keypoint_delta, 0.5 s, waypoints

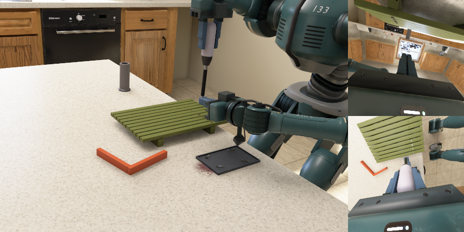R 109 210 1010, 0 100 -1, 84 1 55, 33. L 115 375 1000, -54 12 83, -84 0 -55, 2. Base. Camera 490, 3 39 92, 100 -7 0

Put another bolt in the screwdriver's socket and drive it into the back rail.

R500501500528501518473501482 L500492500504498502496498497
